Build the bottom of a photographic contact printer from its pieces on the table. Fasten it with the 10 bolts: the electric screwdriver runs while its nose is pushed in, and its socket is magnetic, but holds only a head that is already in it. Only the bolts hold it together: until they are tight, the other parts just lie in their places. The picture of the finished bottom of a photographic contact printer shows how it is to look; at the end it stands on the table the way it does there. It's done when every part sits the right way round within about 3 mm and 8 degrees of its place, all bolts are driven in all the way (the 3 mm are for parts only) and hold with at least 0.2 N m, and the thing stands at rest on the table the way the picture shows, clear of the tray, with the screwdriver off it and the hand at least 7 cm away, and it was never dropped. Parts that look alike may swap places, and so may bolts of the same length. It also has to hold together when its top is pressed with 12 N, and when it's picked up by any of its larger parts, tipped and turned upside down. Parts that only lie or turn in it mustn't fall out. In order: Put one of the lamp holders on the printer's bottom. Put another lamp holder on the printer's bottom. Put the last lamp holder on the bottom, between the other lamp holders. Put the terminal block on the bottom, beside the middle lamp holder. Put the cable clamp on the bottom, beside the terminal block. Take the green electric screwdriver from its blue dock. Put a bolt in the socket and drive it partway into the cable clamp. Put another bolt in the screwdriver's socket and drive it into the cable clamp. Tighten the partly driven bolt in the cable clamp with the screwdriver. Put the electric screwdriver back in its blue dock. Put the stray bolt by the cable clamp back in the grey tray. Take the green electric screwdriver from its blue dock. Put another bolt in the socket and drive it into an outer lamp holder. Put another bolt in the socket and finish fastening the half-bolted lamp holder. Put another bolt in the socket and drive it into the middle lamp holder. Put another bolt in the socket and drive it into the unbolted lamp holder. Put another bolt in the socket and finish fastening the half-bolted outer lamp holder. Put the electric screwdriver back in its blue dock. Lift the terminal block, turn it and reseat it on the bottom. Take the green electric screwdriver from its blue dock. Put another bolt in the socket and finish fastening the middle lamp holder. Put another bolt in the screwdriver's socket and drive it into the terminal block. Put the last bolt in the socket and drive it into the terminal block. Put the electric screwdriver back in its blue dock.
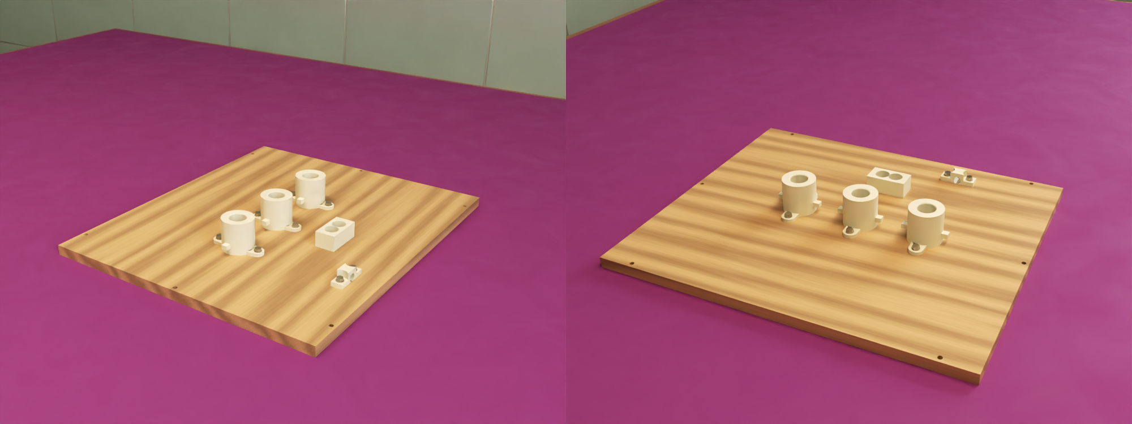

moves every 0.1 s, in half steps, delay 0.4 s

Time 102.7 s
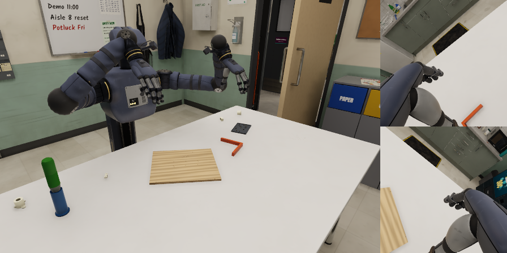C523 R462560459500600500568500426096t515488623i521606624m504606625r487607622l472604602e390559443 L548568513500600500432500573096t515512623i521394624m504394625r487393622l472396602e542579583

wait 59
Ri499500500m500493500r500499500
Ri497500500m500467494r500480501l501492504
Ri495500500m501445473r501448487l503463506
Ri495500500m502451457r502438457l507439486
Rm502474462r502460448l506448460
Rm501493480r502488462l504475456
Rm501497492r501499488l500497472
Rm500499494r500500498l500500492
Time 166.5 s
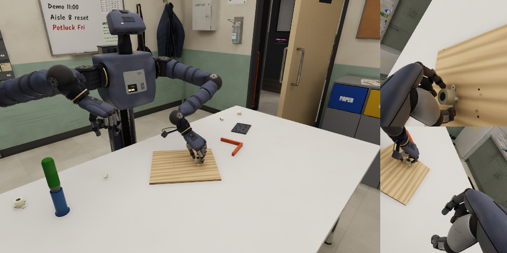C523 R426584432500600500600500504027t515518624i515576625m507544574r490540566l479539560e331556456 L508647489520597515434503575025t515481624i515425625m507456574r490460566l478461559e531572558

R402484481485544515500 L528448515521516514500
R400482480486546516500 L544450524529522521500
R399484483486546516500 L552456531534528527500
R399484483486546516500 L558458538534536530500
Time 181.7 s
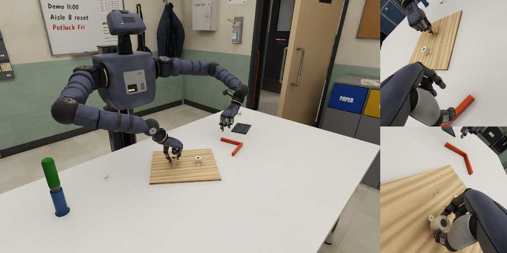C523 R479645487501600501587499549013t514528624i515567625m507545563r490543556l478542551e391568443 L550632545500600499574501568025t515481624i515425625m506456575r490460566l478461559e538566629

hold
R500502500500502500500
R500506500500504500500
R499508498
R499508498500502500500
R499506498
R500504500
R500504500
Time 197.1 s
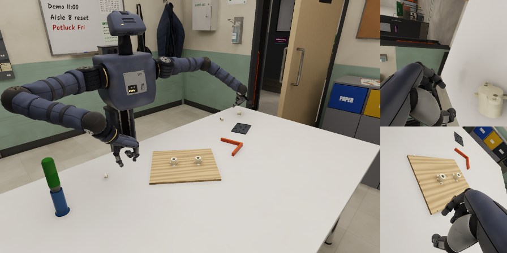C523 R438619442500600500573500568024t515519624i515574625m506543574r490540566l479539560e349559447 L591643674458579546426500432027t515482624i515424625m506456575r490460566l478461559e526561652

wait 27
L501496497499498498500
L502490490498492496500
L502480483495482494500
L505472470492472488500
L508472460490462485500
L510484450488454481500
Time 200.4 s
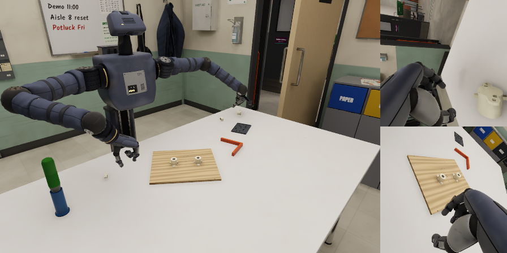C523 R438619442500600500573500568024t515519624i515574625m506543574r490540566l479539560e349559447 L591643674458579545427500432027t515482624i515424625m506456575r490460566l478461559e526561652

L509502448487450480500
L507524453490456480500
L502538465493466486500
L499542476494476492500
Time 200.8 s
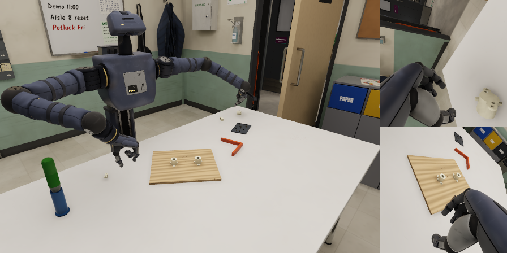C523 R438619442500600500573500568024t515519624i515574625m506543574r490540566l479539560e349559447 L592638667457584532442502419027t515482624i515424625m506456575r490460566l478461559e527562650

L498538488495486496500
L498530492
L498520496
L497512499
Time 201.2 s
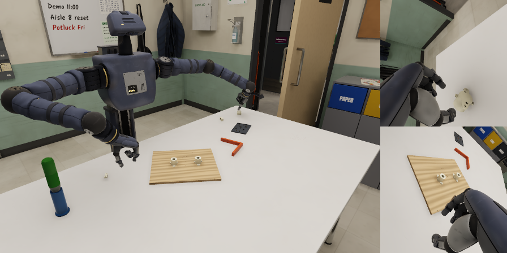C523 R438619442500600500573500568024t515519624i515574625m506543574r490540566l479539560e349559447 L593642657462592513470501405027t515482624i515424625m506456575r490460566l478461559e531565643

L496506502
L498502501
Lt500494500i499506500
Lt500499500i499502500
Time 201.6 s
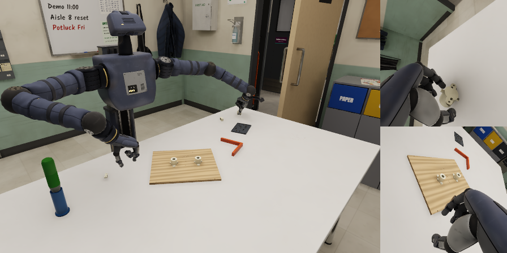C523 R438619442500600500573500568024t515519624i515574625m506543574r490540566l479539560e349559447 L593649654463593508476499403027t515482624i515424625m506456575r490460566l478461559e533568640

Lt500495500i500504500m500500499r500500499l501500500
Lt501490499i502509499m500500497r500500497l501500498
Lt501487498i502512498
Lt501488498i501511498m500500497r500500497l501500497
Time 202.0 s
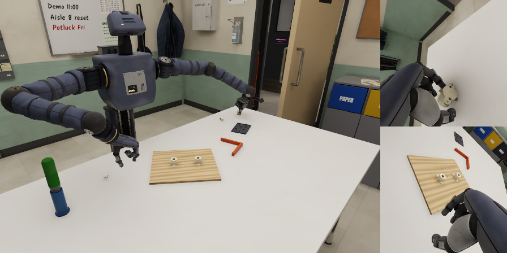C523 R438619442500600500573500568024t515519624i515574625m506543574r490540566l479539560e349559447 L593650655463593509476499403025t515481624i515426625m506456575r490460566l478461559e533568640

Lt500489498i500510498m500500497r500500497
Li501510498m500500497r500500497l500500498
Lt500489497i501511497m500500497r500500497l500500498
Lt501488497i502512497m500500497r500500497l500500498
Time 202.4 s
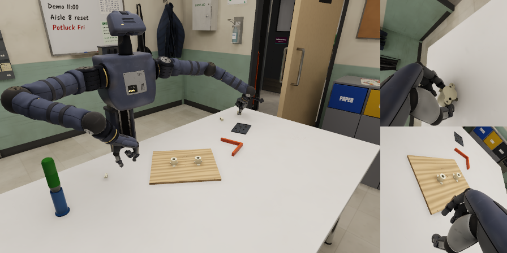C523 R438619442500600500573500568024t515519624i515574625m506543574r490540566l479539560e349559447 L593650655463593509476499403014t516473624i516433625m507456572r490460563l479461558e533568640

L500498500m500500497l500499498
L500492500m500500497r500499498l500499498
L500484500i501512497m500500497l500499498
L499476498
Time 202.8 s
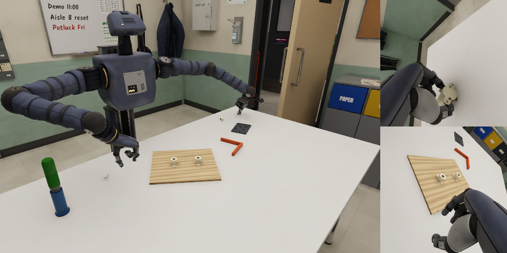C523 R438619442500600500573500568024t515519624i515574625m506543574r490540566l479539560e349559447 L593650655463593509476499403013t515472624i516433625m507456568r490460560l479460555e533568640

L499474498m500499498r499499499l500499499
L499478498
L500486500r499498499
L500494500
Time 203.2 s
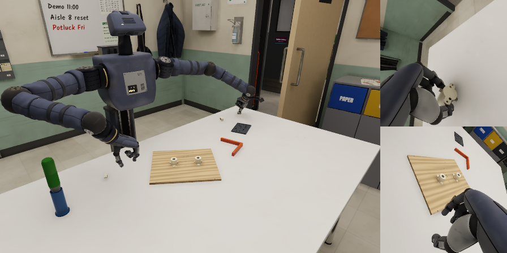C523 R438619442500600500573500568024t515519624i515574625m506543574r490540566l479539560e349559447 L593648655463593509476500403013t515472624i516433625m507456564r491460557l479459552e533567641

hold
hold
hold
hold
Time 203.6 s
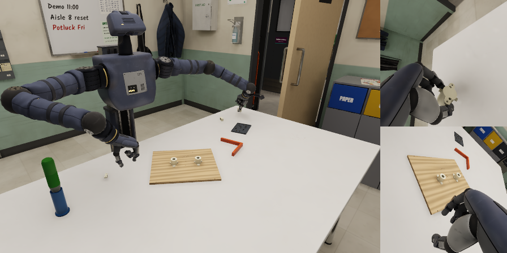C523 R438619442500600500573500568024t515519624i515574625m506543574r490540566l479539560e349559447 L593644654463593509476499403013t515472624i515433625m507455563r490458556l478458551e532566643

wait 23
L499498498
R504498503495494498500 L494496489497500499500
R508498507489484497500t500499500i500501500 L489492474496500500500
R514494513484472495500 L481484458491500500500
R516494519477462494500 L474478441485500501500
R521492523471452492500 L468474426483500502500
R523492526467446492500 L463474416481502503500
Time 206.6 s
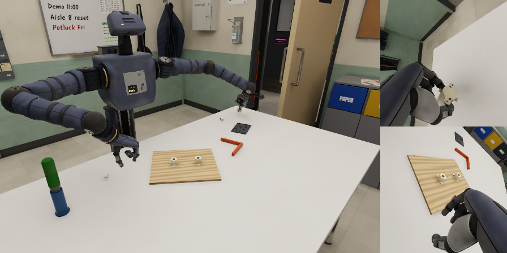C523 R438619442500600498572501569024t515519624i515574625m506543574r490540566l479539560e349559447 L592644653463593508476499403013t515472624i515433625m507455562r490458556l478458551e531565643

R524494528467444492500e529486492 L462474409479502504500
R523494526466444491500 L463472407479500502500e495490507
R522496525466444491500e526488493 L460472406479500502500
R522496525467444492500t500499500 L457474409479502504500e496502505
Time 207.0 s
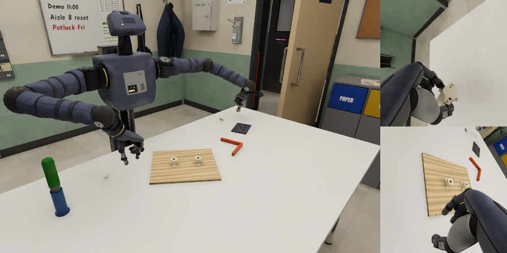C523 R442618445507598483552511585025t515519624i515575625m506543574r490540566l479539560e353559445 L587639641463593500476490404013t515472624i515433625m507455562r490458556l478458551e529562647

R522492525467442492500e524488494 L457474409478500505500
R521496523466442491500 L457476409479500507500
R523494522466444491500 L457476408480500506500
R523496522467444492500 L454480407481500507500
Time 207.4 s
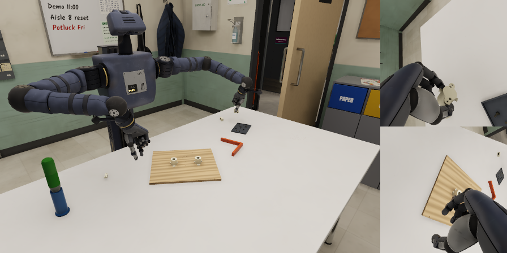C523 R448617450524591465515532594026t515519624i515575625m506543574r490540566l479539560e358557444 L579634621462591487475476406013t515472624i515433625m507455562r490458556l478458551e528560649

R522494520466444491500 L454480407482500509500
R522496520466444491500e517490498 L454480407482500509500
R522496520466444491500 L453480409482500509500
R522494520466444491500 L451480410482500509500
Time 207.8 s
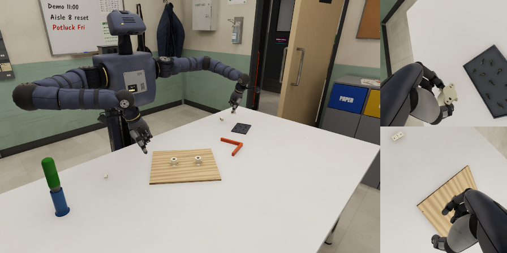C523 R453615455546579459479554581026t514518624i515575625m506543574r490540566l479539560e363555443 L569628601459587474475462411013t515472624i515433625m507455562r490458556l478458551e528560649

R522496520467444492500 L451482410484500508500e518500470
R524496519467444492500 L453482409485500510500
R524494519466444491500 L453484409485500510500
R521494518466446491500 L451488410486500512500
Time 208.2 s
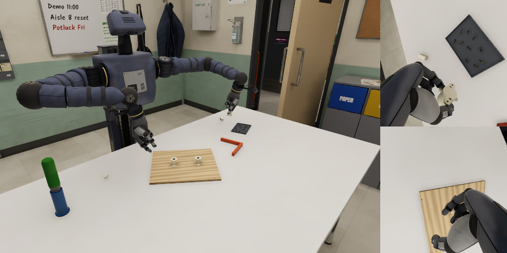C523 R459614459567565465455574551026t514518624i515575625m506543574r490540566l479539560e367554442 L559624581454581463478449417013t515472624i515433625m507455562r490458556l478458551e531561644

R524496517469448492500 L451488410486500512500e523506452
R530498514472454494500e515498499 L450490409489500513500
R535504511479464495500 L450492409489500513500
R539508509485476497500 L447496410489502514500
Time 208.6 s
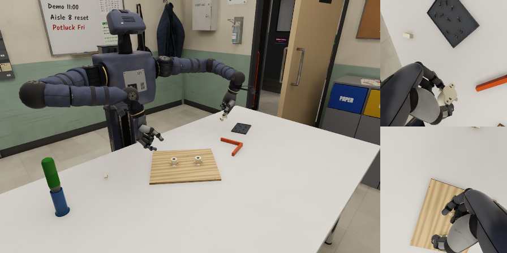C523 R465612464583553482448585509026t514518624i515575625m506543574r490540566l479539560e369553442 L549620561449573455482439423013t515472624i515433625m507455562r490458556l478458551e535562637

R537516506492488497500 L449498414489502514500
R535516502 L449496414491500514500
R525514501 L448496412491500514500
R516508501500500500500 L444498410491500514500t500489497e508512428
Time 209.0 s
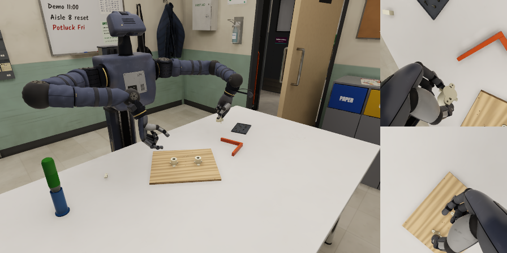C523 R471612468588547501455586475026t514518624i515575625m506543574r490540566l479539560e373553441 L537618542443564449487431428013t515472624i515433625m507455562r490458556l478458551e540564625

R507504501 L442502411494500514500
L443504412494500514500
L442508411497502515500
L442510411498502514500
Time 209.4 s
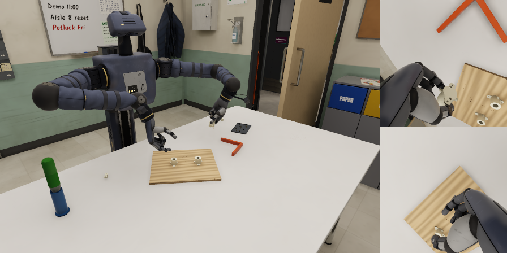C523 R478615469589546504457585470026t514518624i515575625m506543574r490540566l479539560e380555441 L526617523436554446494426433013t515472624i515433625m507455562r490458556l478458551e543568611

L441510411498502514500
L441510413498500514500t501488497
L442510415500500513500e474516415
L444510419500502513500
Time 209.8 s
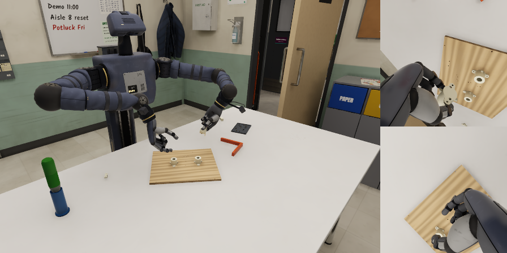C523 R479616469589546504457585469026t514518624i515575625m506543574r490540566l479539560e381555441 L514617504430545444502424435013t514472624i515433625m507455562r490458556l478458551e543572594

L449506427500502513500
L457504439499500512500
L470504455499500507500
L481502472498500505500
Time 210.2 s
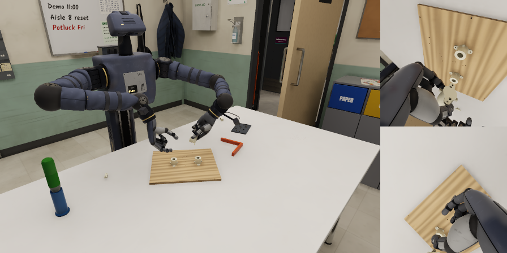C523 R479616469589546504457585469026t514518624i515575625m506543574r490540566l479539560e381555441 L501619485425537445509424435013t514472624i515433625m507455562r490458556l478458551e538576574

L491500487
hold
Lt502489497
hold
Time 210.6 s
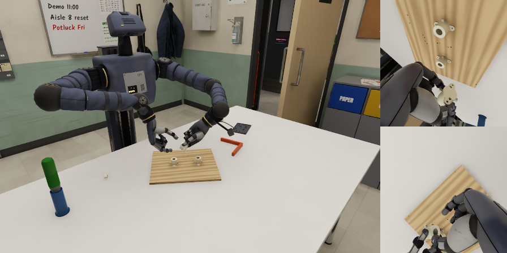C523 R479616469589546504457585469026t514518624i515575625m506543574r490540566l479539560e381555441 L491620471422531446515425435013t514472624i515433625m507455562r490458556l478458551e531579560

hold
hold
hold
hold
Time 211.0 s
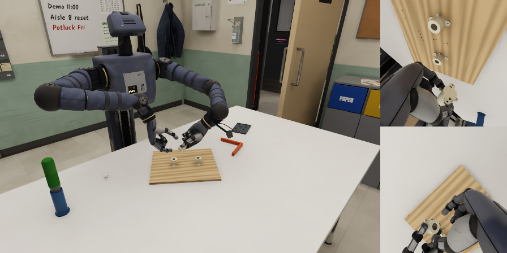C523 R479616469589546504457585469026t514518624i515575625m506543574r490540566l479539560e381555441 L490620470421530446516425435013t514472624i515433625m507455562r490458556l478458551e530580559

hold
R503500501
R504502500
R509506500 Lt500489497
R514508502497500499500
R518510504
R520512503
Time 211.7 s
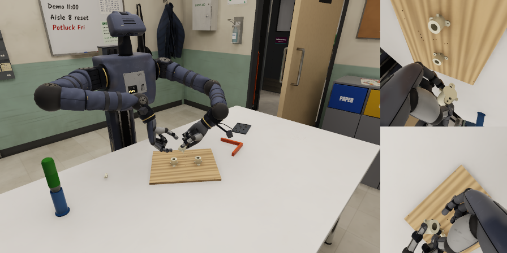C523 R479616469589546504457585469026t514518624i515575625m506543574r490540566l479539560e381555441 L490620470421530446516425436013t515472624i515433625m507455562r490458556l478458551e530580559

R521510501
R517508502498500501500
R513506500
R509506500
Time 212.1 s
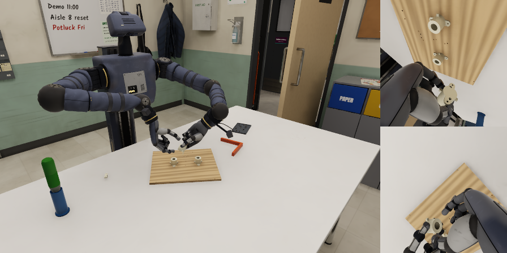C523 R482617469589546504457585469026t514518624i515575625m506543574r490540566l479539560e384556441 L490620470421530446516425436013t515472624i515433625m507455562r490458556l478458551e530580559

hold
L500500500
R500500500t500502500i500499500
Rt500510500i500490500
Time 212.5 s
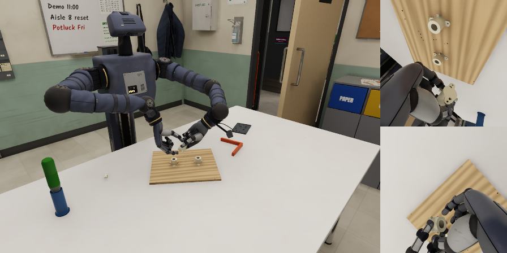C523 R486619469589546503457584468026t514518624i515575625m506543574r490540566l479539560e389557442 L490620470421530446516425436013t515472624i515433625m507455562r490458556l478458551e530580559

Rt501504500i501497500r500500499l500500499
Rt501507499i501493499m500500497r500500498l500501498
Rt501512498i501489498r500500497l501500497
Rt501512498i501489498m500500497r500500497l501501497
Rt501511498i501490498m500500497r500500497
